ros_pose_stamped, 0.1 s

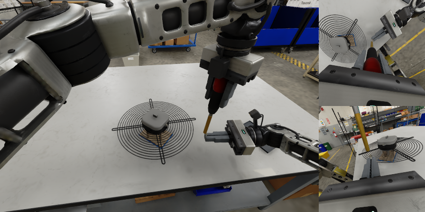R 418 -167 870, 5 99 -11, 100 -5 0, 2. L 416 -149 1038, 1 0 -100, -80 -60 0, 35. Base. Head 0 40. Camera 125 0 1255, 77 0 -64, 0 -100 0
right_pose: {position: {x: 0.4183, y: -0.1673, z: 0.8697}, orientation: {x: -0.539, y: -0.512, z: -0.484, w: 0.462}}
right_gripper: {position: 0.0016}
left_pose: {position: {x: 0.4156, y: -0.1487, z: 1.0377}, orientation: {x: 0.893, y: -0.449, z: 0.003, w: 0.000}}
left_gripper: {position: 0.0346}
base: {forward: 0.0000, left: 0.0000, turn_left: 0.000}
head: {pan: 0.000, tilt: 0.697}

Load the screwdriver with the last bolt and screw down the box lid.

right_pose: {position: {x: 0.4180, y: -0.1673, z: 0.8700}, orientation: {x: -0.539, y: -0.512, z: -0.484, w: 0.461}}
right_gripper: {position: 0.0000}
left_pose: {position: {x: 0.4154, y: -0.1486, z: 1.0385}, orientation: {x: 0.893, y: -0.449, z: 0.003, w: 0.001}}
left_gripper: {position: 0.0247}
head: {pan: -0.002, tilt: 0.697}
